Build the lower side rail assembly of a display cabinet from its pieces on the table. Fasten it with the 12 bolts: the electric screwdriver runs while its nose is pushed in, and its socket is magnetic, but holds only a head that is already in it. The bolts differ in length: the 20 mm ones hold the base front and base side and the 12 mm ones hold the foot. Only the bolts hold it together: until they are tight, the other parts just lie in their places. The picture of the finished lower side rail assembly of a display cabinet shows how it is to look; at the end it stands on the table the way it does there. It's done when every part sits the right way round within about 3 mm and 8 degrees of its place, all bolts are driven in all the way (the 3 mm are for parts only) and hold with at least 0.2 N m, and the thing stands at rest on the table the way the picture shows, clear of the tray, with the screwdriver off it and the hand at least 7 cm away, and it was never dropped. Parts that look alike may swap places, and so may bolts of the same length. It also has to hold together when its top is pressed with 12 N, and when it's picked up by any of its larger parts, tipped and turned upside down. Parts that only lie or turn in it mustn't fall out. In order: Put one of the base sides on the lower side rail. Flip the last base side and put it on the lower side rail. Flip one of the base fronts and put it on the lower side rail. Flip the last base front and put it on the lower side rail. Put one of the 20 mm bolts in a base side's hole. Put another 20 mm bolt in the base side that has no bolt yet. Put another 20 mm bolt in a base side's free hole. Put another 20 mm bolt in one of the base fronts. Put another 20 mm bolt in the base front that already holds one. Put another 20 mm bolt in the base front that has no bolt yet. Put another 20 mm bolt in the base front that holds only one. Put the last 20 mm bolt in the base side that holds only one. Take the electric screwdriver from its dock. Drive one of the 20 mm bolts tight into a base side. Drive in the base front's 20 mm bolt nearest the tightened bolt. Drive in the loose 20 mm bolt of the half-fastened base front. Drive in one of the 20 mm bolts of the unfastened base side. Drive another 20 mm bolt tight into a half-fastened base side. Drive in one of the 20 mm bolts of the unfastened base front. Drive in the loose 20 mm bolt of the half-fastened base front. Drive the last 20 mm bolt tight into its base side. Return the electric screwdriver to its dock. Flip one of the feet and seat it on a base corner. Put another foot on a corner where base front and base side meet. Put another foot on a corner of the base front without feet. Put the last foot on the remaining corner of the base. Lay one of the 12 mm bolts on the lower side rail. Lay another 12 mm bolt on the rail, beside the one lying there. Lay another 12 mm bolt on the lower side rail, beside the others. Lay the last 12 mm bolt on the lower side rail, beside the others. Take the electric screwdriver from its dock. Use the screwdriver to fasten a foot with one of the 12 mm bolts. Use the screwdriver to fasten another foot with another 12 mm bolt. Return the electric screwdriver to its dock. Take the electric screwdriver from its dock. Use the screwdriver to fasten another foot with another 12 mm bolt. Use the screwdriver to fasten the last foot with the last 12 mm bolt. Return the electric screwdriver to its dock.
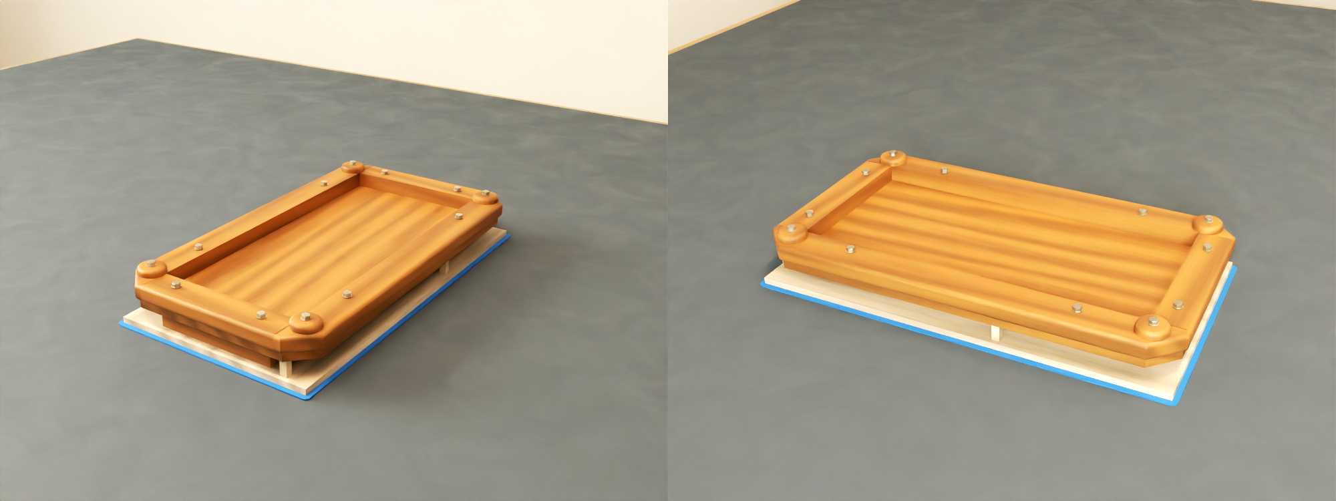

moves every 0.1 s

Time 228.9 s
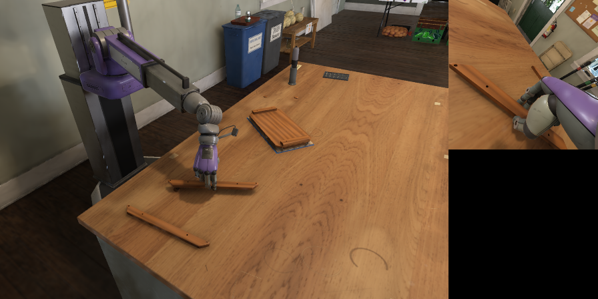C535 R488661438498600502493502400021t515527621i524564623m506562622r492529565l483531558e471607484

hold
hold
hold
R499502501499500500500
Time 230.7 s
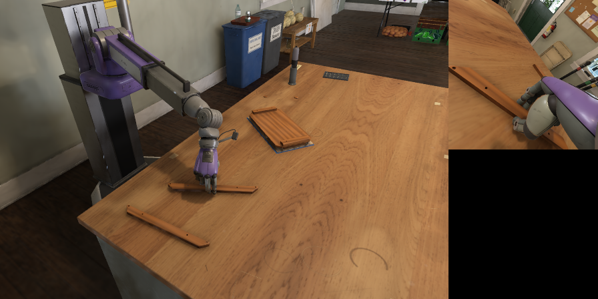C535 R488664438498600501493500400024t515526622i524565623m506564623r492529565l484531558e471610485

Rt500497500i500503500m500503500
Rt500495500i500506500m500507500r500500503l500500502
Ri500506500m500508500r499500503l500499505
Rt500499500i500505500r499500503l499501508
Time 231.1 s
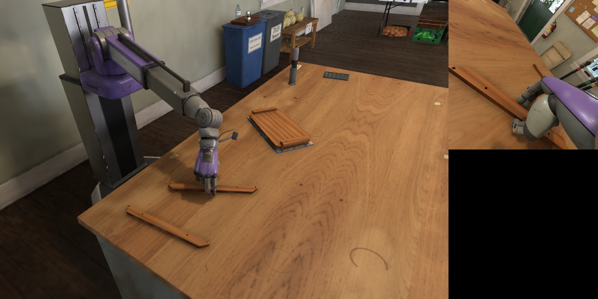C535 R488664438498600501493500400035t514521622i524571623m506571623r492529568l483530561e471610485

Rr499500503l499501506
Rr500501503
Rt500499500i500502500m500502500r500501503l500501502
Rt500497500i500503500m500504500r500501503l500501502
R499498501m500503500r500501503l500501502
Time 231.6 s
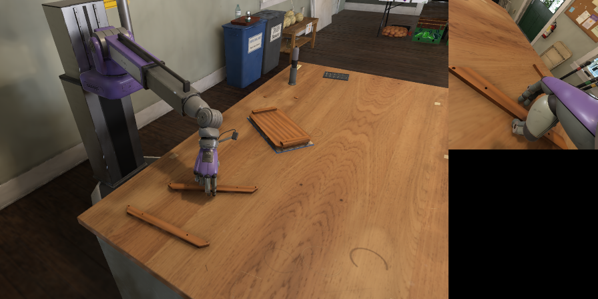C535 R488664438498600501493500400038t514521622i524574623m506574623r492530573l482531566e471610485

Rr500501503l500501502
Rr500501504l500501504
R499497500
R499495500
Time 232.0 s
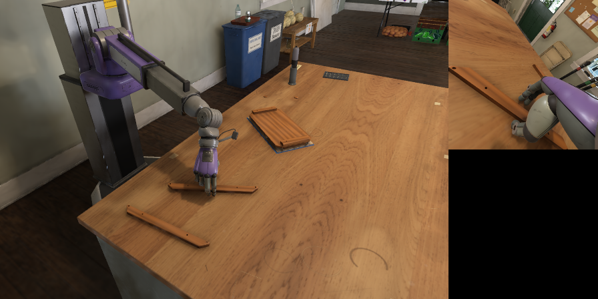C535 R488664438498600501493500400042t514519622i524576623m506576623r492532578l482533570e471609485

R499491500
R500488500
R500487500
R499488500
